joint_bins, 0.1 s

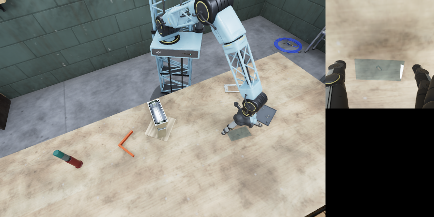R joints -38 54 11 89 -13 38 -63, 583 523 48, -1 1 -100, -46 89 1, 152, tips 0 -93 176, 30 124 157, 0 90 178, -30 124 157. Torso joints 526. Base. Camera 1110 251 970, -53 -20 -82, -21 97 -10

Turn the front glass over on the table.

128 130 128 128 128 127 128 255 128 128 128 128 128 128 128 128 128 128 128 128 128 128 128 128
